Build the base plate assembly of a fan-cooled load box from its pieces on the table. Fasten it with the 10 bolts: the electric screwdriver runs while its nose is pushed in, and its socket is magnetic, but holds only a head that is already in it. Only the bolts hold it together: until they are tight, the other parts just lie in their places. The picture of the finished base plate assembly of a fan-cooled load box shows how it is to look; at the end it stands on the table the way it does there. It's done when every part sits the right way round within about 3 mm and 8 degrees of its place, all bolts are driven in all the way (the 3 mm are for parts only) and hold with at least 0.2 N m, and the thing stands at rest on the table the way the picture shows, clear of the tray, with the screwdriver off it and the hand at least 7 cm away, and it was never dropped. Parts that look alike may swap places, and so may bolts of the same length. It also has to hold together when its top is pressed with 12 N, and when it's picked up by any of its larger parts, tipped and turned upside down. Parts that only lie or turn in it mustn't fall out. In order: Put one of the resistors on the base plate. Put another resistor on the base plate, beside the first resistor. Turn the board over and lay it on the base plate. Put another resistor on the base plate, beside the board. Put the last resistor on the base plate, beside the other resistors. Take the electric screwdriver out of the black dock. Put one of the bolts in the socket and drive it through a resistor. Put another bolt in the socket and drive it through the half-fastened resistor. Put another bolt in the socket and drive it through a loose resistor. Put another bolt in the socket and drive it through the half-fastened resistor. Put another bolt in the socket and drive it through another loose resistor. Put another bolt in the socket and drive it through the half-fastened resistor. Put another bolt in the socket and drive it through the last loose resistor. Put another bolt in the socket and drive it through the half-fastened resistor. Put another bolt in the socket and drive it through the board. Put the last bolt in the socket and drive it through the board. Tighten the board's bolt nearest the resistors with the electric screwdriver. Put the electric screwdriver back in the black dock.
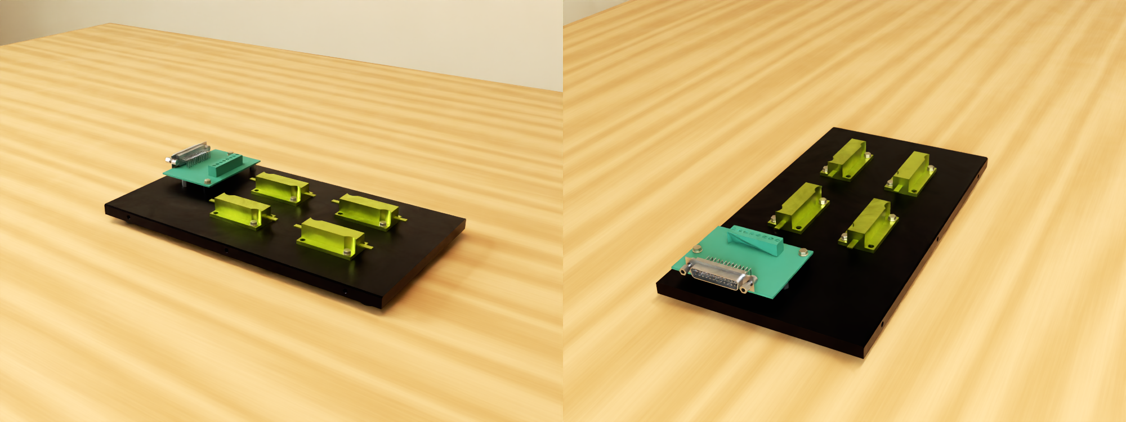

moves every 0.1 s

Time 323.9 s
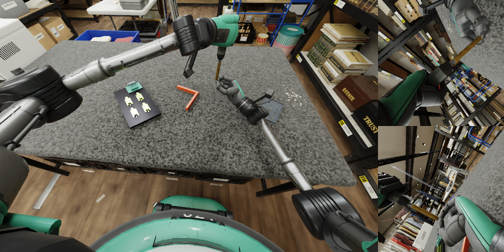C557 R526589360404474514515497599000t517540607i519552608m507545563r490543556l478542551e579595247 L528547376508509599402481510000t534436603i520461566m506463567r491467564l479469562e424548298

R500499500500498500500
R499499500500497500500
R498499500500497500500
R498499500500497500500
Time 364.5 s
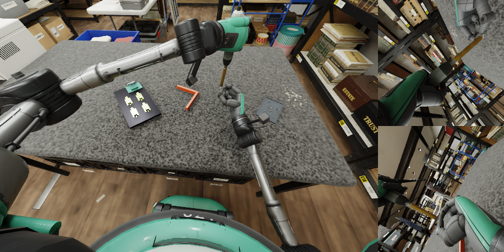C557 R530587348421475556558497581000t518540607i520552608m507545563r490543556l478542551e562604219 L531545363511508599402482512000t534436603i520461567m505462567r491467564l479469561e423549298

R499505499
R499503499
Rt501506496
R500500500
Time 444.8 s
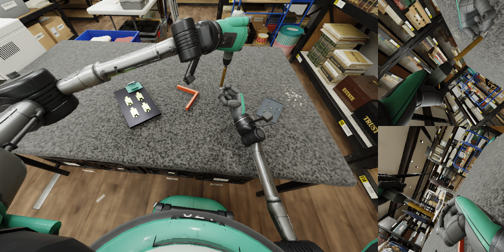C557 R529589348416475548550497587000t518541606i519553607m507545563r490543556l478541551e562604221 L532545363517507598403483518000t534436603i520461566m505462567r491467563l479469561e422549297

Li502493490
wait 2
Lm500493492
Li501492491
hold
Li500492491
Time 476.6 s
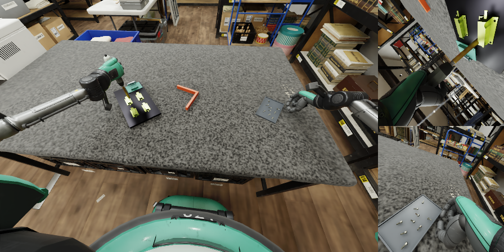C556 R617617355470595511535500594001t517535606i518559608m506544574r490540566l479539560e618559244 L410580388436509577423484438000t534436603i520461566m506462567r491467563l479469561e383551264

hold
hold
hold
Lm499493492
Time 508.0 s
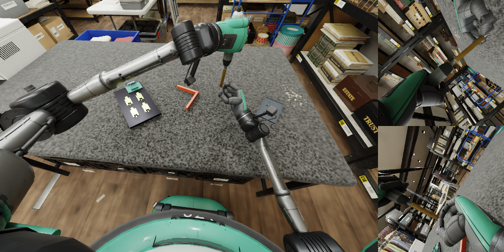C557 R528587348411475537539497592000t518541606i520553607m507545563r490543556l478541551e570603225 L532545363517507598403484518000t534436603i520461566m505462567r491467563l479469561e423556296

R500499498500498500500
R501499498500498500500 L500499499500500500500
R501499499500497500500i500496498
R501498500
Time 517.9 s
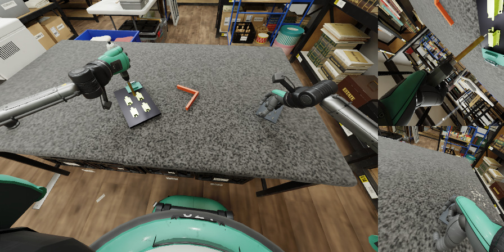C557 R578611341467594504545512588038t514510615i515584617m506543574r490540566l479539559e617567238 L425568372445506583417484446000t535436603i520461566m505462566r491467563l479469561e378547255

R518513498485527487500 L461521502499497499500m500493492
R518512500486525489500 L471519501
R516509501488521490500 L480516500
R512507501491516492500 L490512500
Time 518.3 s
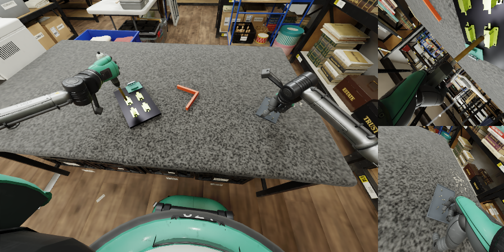C557 R586616341482598495574517565039t515510616i515584617m506543574r490540566l479539559e610570248 L412576373443506582418485444000t535436603i520461566m505462566r491467563l479468561e377545251

R508505500493511495500 L496508500
R504503499496506498500
hold
hold
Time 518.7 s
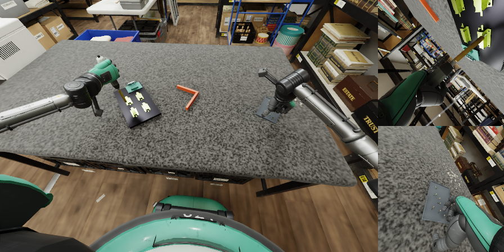C557 R588617341485599491581517555039t515510616i515584617m506543574r490540566l479539559e608571251 L411578373443506582419485444000t535436603i520461566m505462566r491467563l479468561e377546251

Lm501493492
Lr499492491
hold
Lm500493492
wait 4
Lr499493490
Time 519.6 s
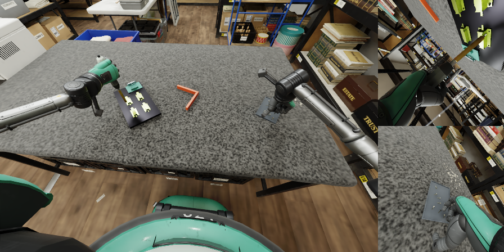C557 R588617341485598491581517555039t515510616i515584617m506543574r490540566l479539559e608571252 L411578373443506582419485444000t535436603i520461566m506462566r491466563l479468561e377546251

Lm499493492
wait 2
L500500499
L501501499
L501502499
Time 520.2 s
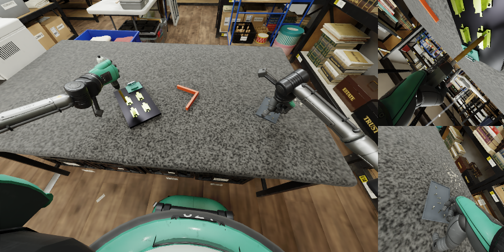C557 R588617341485598491581517555039t515510616i515584617m506543574r490540566l479539559e608571252 L411579373443506582419485444000t535436603i520461566m505462566r491466563l479468561e377546251

L501502499
L501501499m500493492
L501501499
L501502499
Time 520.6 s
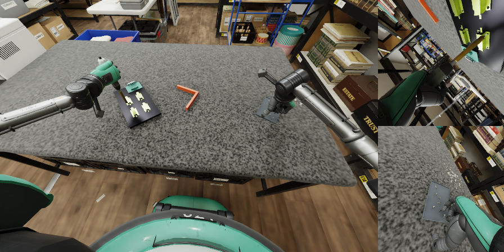C557 R588617341485598491581517555039t515510616i515584617m506543574r490540566l479539559e608571252 L412580372443506582419485444000t535436603i520461566m505462566r491466563l479468561e377546251

L500502499
L500502499
L500502499r499493490
L500503499
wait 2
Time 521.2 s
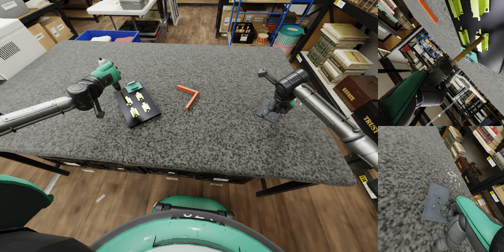C557 R588617341485598491581517555039t515510616i515584617m506543574r490540566l479539559e607571252 L411580372443507582419485444000t535436603i520461566m505462566r490467563l479468561e377547251

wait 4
L499501501
L498499501m501493492
hold
hold
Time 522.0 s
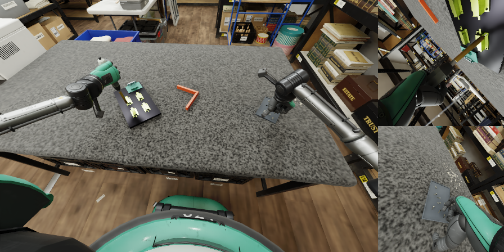C557 R588617341485598491581517555039t515510616i515584617m506543574r490540566l479539559e607571252 L411580373443507582418485444000t535436603i520461566m506462566r490467563l479468561e377546251

L500500499l500492488
Lm500493492
L501500500
hold
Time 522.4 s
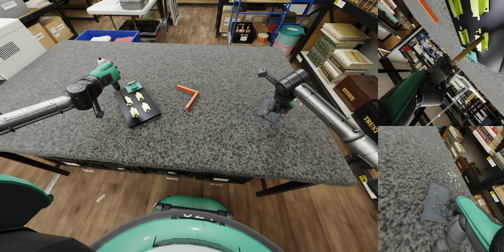C557 R588617341485598491581517556039t515510616i515584617m506543574r490540566l479539559e608571252 L411580372443507582419485444000t535436603i520461566m506462566r490467563l479468561e377546251

L501499501
L500499501
L499500501m499493492
L498499500
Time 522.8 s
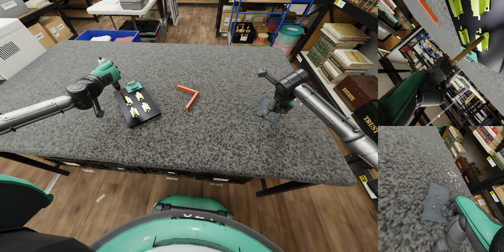C557 R588617341485598491581517555039t515510616i515584617m506543574r490540566l479539559e608571252 L411580373443507582418485444000t535436603i520461566m506462566r490467563l479468561e377546251

L498499499
L499498498
L501499498r500493489l499492489
L502500498
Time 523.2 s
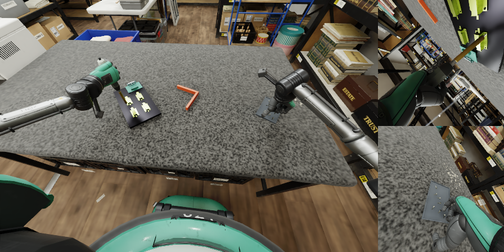C557 R588617341485598491581517555039t515510616i515584617m506543574r490540566l479539559e608571252 L411580372443507582419485444000t535436603i520461566m505462566r491467563l479468561e377546251

L502501500m500493492
L500501501
R500500500
hold
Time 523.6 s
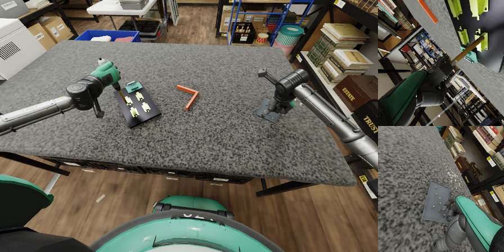C557 R588617341485598491581517555039t515510616i515584617m506543574r490540566l479539559e608571252 L411581373443507582419485444000t535436603i520461566m505462566r491467563l479468561e377547251

Lr499493490
hold
Ll499493488
Le502514495
hold
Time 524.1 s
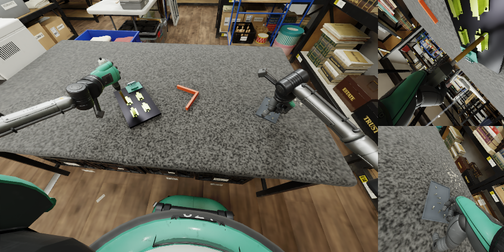C557 R588617341485598491581517555039t515510616i515584617m506543574r490540566l479539559e607571252 L411581373443507582418485444000t535436603i520461566m505462566r491467563l478468561e377548251

L500500500
Lm501493492
L500499501l500492488
hold
L499499500
L499499499m500493492
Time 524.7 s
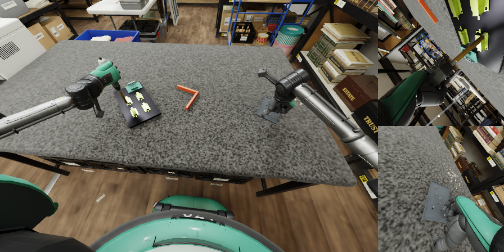C557 R588617341485598491581517555039t515510616i515584617m506543574r490540566l479539559e608571252 L411580373443507582418485444000t535436603i520461566m506462566r491467563l479468561e378550250

L500499498
hold
L502499500
L502500501
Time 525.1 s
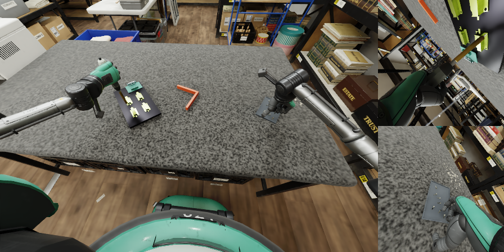C557 R588617341485598491581517555039t515510616i515584617m506543574r490540566l479539559e608571252 L411580372443507582419485444000t535436603i520461566m506462566r491467563l479468561e378550250

L501500502m499493492
hold
L499500501
L498499500
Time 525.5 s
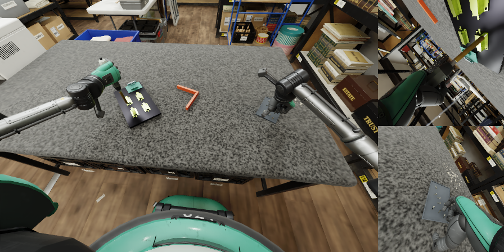C557 R588617341485598491581517555039t515510616i515584617m506543574r490540566l479539559e608571252 L411581373443507582419484444000t535436603i520461566m505462566r491467563l479468561e378550250

L498499498
hold
L500500499
L501500500
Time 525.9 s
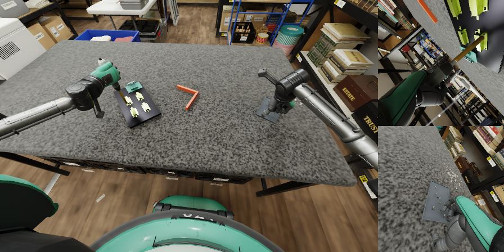C557 R588617341485598491581517555039t515510616i515584617m506543574r490540566l479539559e608571252 L411581373443507582419485444000t535436603i520461566m505462566r491467563l479468561e378550250

Lm500493492
Ll499493488
hold
hold
Le503514495
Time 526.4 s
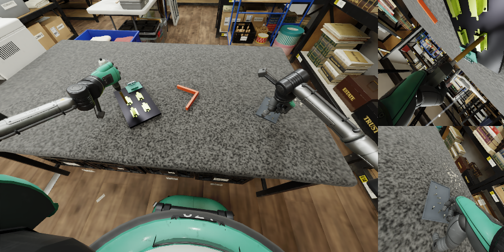C557 R588617341485598491581517555039t515510616i515584617m506543574r490540566l479539559e608571252 L411581373443506582419485444000t535436603i520461566m505462566r491467563l479468561e378550250

hold
L499501499r499492491
L500499499
L501501498
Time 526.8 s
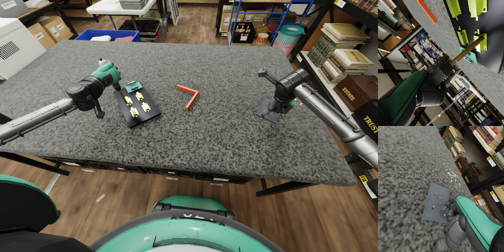C557 R588617341485598491581517555039t515510616i515584617m506543574r490540566l479539559e608571252 L411581372443506582419485444000t535436603i520461566m505462566r491466563l479468560e379554248

hold
L500502499
L499503500
L499503501l500492488
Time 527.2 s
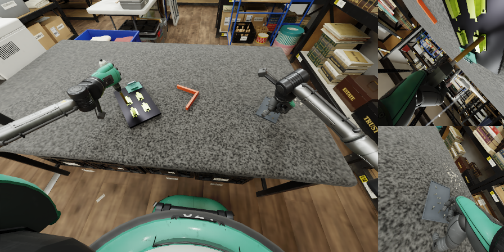C557 R588617341485598491581517555039t515510616i515584617m506543574r490540566l479539559e608571252 L411582372443506582419485444000t535436603i520461566m505462566r491466563l479468560e379555248

L499504501m501493492
L499506501
L499506501r500493490
L499505501
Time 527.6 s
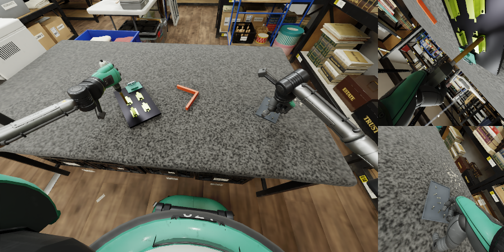C557 R588617341485598491581517555039t515510616i515584617m506543574r490540566l479539559e607571252 L411583373443507582418485444000t535436603i520461566m506462566r491466563l479468560e379555249

Lm500493492
hold
hold
Lr499493490
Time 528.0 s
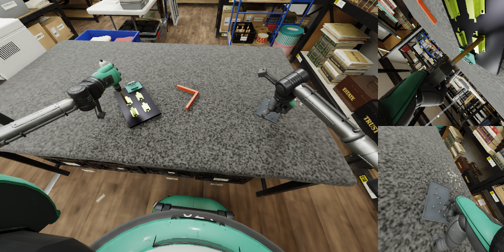C557 R588617341485598491581517556039t515510616i515584617m506543574r490540566l479539559e607571252 L411583373443508582418485444000t535436603i520461566m506462566r491466563l479468560e379555249

hold
L500504500
Ll499493488
L500505500m499493492
